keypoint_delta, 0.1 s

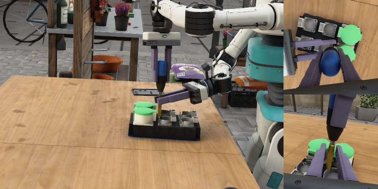R 92 489 1649, -93 21 -29, -27 9 96, 24. L 93 409 1657, 5 99 -14, -93 -1 -36, 36. Base. Camera 1363, 2 27 96, 100 -6 0

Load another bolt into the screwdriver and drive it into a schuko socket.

R501500495495502511500502512 L499501500513501502495500495 B500500500
